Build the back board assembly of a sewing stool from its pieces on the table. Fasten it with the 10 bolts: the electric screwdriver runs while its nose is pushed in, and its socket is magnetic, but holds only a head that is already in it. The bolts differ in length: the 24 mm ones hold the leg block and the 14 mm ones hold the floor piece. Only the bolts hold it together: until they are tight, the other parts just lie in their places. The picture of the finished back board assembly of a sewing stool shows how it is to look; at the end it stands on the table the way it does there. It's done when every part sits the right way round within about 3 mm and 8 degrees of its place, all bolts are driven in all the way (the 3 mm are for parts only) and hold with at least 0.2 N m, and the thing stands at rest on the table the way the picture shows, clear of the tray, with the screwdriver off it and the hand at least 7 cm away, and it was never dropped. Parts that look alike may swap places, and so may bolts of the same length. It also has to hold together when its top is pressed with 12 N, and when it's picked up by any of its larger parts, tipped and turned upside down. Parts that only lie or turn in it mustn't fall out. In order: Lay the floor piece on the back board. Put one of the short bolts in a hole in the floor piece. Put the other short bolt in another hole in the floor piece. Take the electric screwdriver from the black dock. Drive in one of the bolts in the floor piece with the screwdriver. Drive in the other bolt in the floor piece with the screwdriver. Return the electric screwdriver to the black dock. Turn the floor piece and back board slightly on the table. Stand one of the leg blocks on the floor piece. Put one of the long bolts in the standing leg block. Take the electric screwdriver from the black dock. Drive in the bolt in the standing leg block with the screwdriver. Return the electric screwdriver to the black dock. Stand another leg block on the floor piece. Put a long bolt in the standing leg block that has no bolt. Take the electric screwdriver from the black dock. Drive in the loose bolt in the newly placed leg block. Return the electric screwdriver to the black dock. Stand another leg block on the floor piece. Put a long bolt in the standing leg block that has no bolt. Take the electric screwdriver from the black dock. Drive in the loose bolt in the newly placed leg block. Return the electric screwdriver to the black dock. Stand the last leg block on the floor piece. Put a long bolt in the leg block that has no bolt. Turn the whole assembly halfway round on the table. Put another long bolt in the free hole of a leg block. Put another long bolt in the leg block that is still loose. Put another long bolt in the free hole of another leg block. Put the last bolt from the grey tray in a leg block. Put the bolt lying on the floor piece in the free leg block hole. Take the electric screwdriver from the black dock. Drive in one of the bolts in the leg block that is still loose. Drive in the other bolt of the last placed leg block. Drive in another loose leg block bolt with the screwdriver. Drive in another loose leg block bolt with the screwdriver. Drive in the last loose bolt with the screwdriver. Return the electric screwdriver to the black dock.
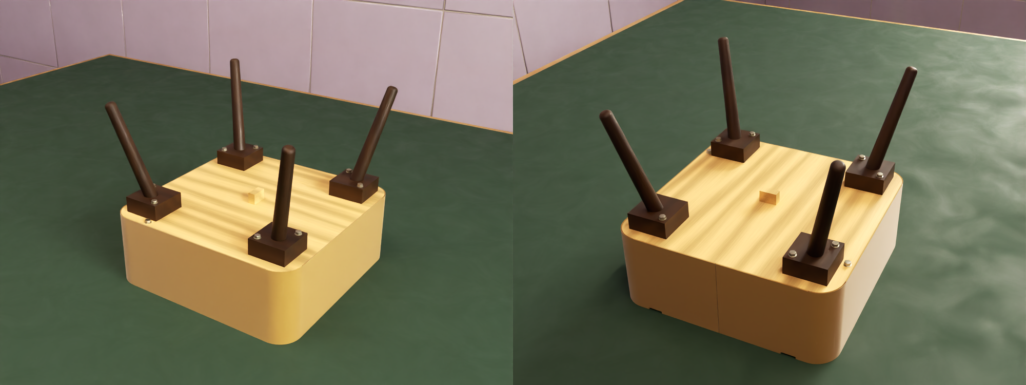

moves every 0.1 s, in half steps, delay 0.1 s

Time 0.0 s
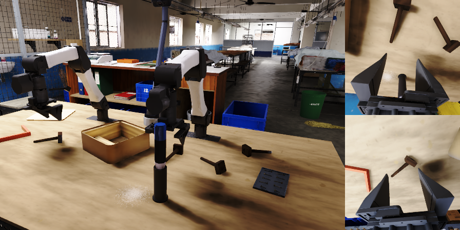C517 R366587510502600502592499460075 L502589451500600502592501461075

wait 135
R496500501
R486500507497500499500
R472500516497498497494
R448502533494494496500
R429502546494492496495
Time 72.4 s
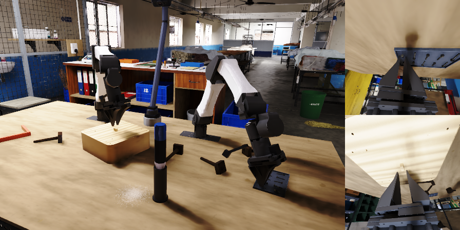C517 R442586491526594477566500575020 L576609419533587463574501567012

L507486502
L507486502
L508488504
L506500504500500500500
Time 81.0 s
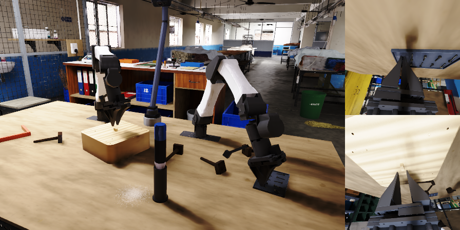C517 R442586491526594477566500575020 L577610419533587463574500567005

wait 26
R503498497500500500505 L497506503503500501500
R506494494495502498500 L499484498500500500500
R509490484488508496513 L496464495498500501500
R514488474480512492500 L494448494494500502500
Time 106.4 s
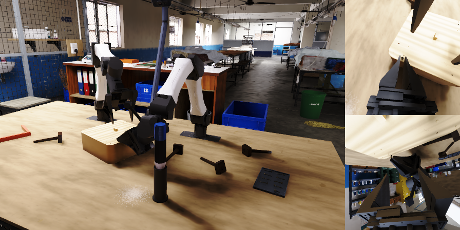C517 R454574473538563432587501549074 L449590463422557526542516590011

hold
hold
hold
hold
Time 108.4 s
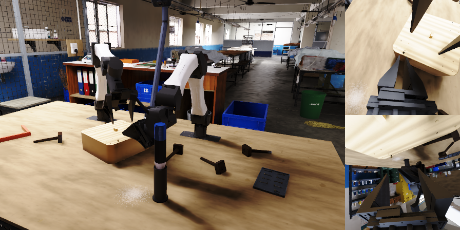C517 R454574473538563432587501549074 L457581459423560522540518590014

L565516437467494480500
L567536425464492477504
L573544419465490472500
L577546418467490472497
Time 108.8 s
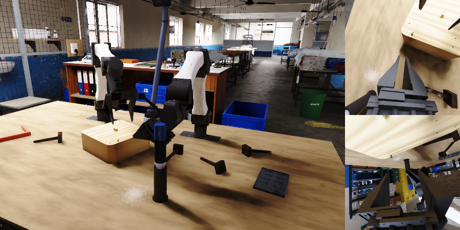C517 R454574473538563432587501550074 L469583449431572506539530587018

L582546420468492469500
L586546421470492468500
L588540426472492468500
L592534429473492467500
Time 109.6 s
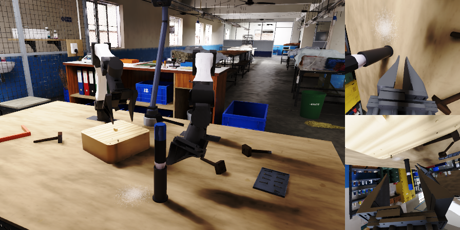C517 R454574473538563432587501549074 L501596425465589472545542579015

L610520446485492463500
L610516452485490465500
L612514458487490464500
L616512461489490464500
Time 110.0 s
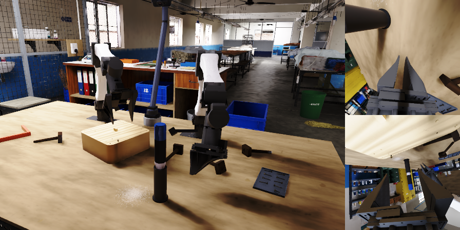C517 R454574473538563432587501549074 L521600416488591461549539578015

L620510466493490462500
L624506473495488462500
L628502478495488462500
L627500482497488463500
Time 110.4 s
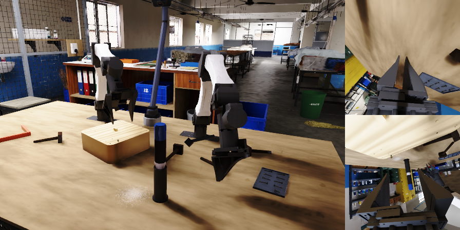C517 R454574473538563432587501549074 L545602411516589457553529580015

L621498489500486464500
L617496495500486464500
L614494504503486465500
L613496509504486464500
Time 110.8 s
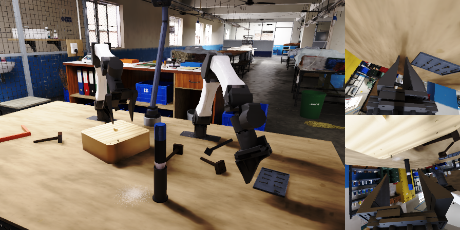C517 R454574473538563432587501550074 L564601410536583459551519584015

L603514515510484467500
L584534517511486471500
L552542509510490480500
L522540503506496487500
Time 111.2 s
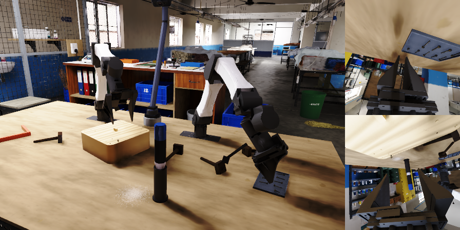C517 R454574473538563432587501550074 L582602412556576466546505589015

L510534505
L507528508
L503522509506500498500
hold
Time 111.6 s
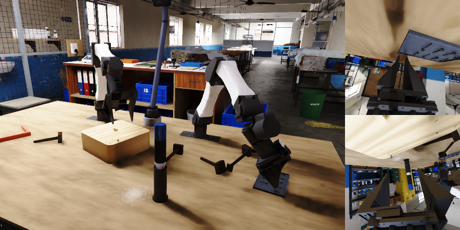C517 R454574473538563432587501549074 L585606412560573468544503590015

L503518508
hold
hold
hold
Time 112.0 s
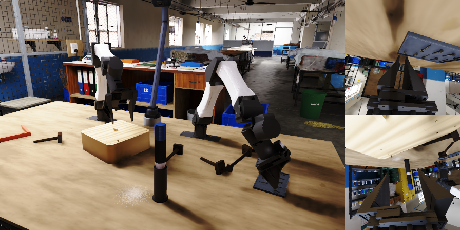C517 R454574473538563432587501549074 L584606412560573468545502589015

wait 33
L502514506504500499496
L501510504504496499500
L498508501504494499500
L503508501502490499500
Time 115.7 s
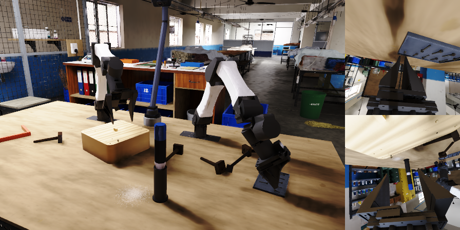C517 R454574473538563432587501549074 L584606412561573468544502590011

L503506497502488499500
L503504497502486499500
L501504497501486497500
L502506499501486497500
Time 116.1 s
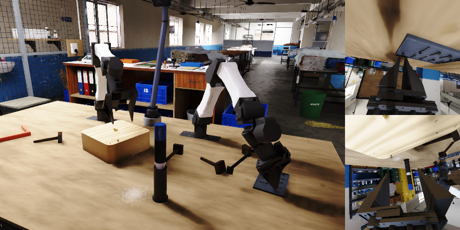C517 R454574473538563432587501549074 L585607413562574474538501592011

L500508500501488497500
L502508499501488497500
L502510499502490499500
L503514501
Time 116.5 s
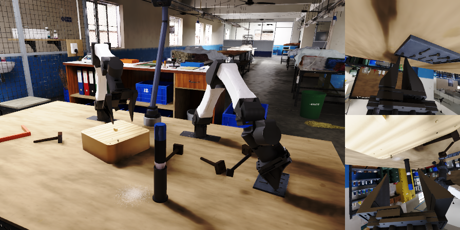C517 R454574473538563432587501550074 L585608413565573479530501595011

L505516502
L508504504499498498500
L507496508497498499500
L507496513
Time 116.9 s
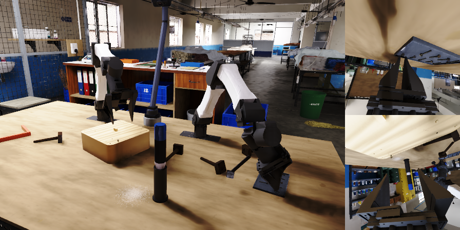C517 R454574473538563432587501549074 L586608413565573479529502596011

L507494513
L507490508
L507488508
L505488507498500501500
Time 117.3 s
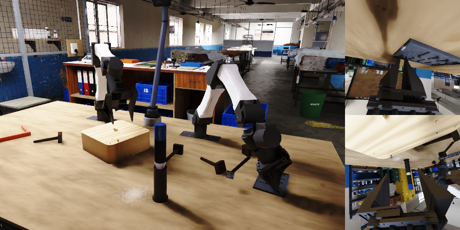C517 R454574473538563432587501550074 L586609414565573480528501596011

L503492503
L497504499
L494510496500500500500
L496512495
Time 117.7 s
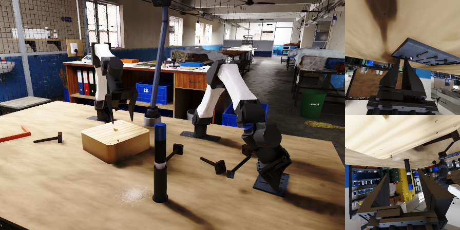C517 R454574473538563432587501550074 L586610415565573480528501596011

L495516498503500501500
hold
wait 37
L495514498503500501489
hold
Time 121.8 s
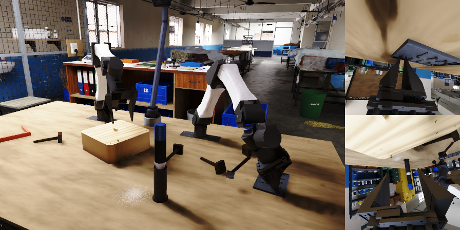C517 R454574473538563432587501550074 L586610415565573480528501596011

hold
hold
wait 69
R492492503498500501500 L497502499500500500500
R477498508501496504500 L497482499
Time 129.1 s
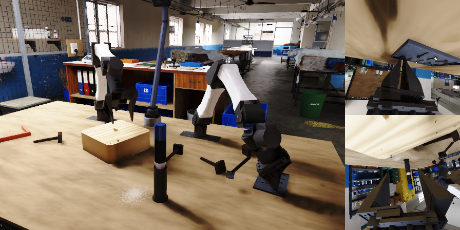C517 R454574473538563432587501549074 L586610414565573480528501596005

R460502518505490509500 L497464497500502500500
R437506526508484512500 L496444495498504501500
R422508536512476515500 L492422494499510498500
R411510548512468515500 L486404496501518497500
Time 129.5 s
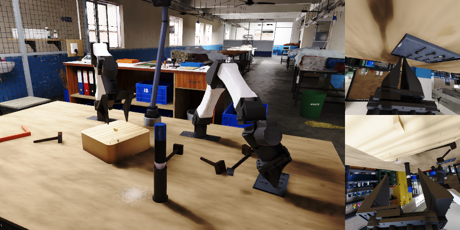C517 R447576475539568437583504556074 L585606415564574481529499596005

R409508560513464512500 L484392503505526496500
R411504567512462509500 L480390509509532497500
R419498571510462503500 L476392517513536495500
R422494579510462499500 L474394522515540495500
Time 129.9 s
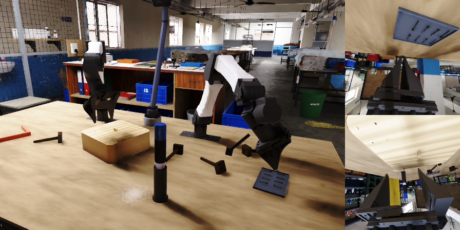C517 R430578485546575453568505573074 L583590417563574476544492590005

R429488582506464494500 L471394532515540495500
R439484585502464487500 L470394536515540495500
R448478588497466480500 L472392540514542493500
R458470591493468475500 L472394542514542493500
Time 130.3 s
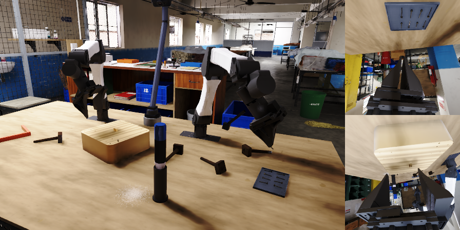C517 R417576499558574467549500587074 L578574423559576471564480574005

R471462585488474472500 L469398545514542493500
R483458572484480472500 L465404546514542491500
R493464551485488476500 L451420541513542489500
R497474533488492483500 L433442532512540487500
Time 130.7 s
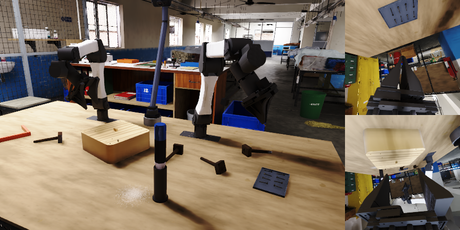C517 R411570513574562473535500594074 L573558431554576465579468553005

R500484519492496490500 L410460517510540486500
L398472504505540483500
R503494508 L391480505504540482500
R502496506499500496500 L391486511504540482500
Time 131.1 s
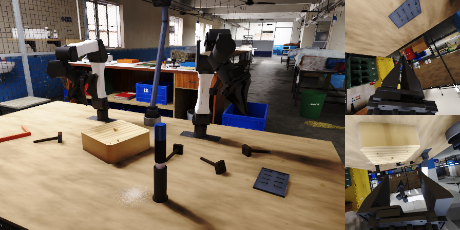C517 R411568516577557472532502595074 L556552433550574455586459529005

L395486516504540482500
L400486518502538482500
R504496505 L404486523500538483500
L403486530500538481500
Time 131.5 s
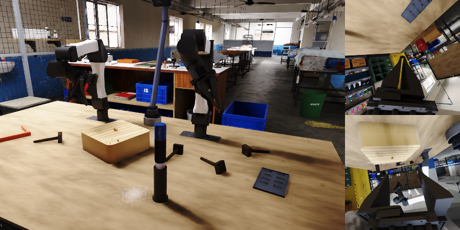C517 R410568516578557472532502595074 L536551435545571445586450506005

L403486538500540481500
L407486543500540481500
L412486550498540482500
L418486555497540480500
